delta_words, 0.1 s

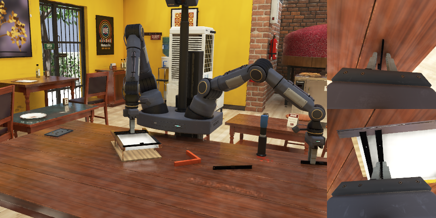R -158 449 1609, 0 100 0, 32 0 -95, 7. L 692 515 1385, 0 100 -1, 13 1 99, 26. Base. Camera 535, 0 20 98, 100 -2 0

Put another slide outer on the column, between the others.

R down 1 close 7 L left 2 down 7 tipaway 0 B500500500
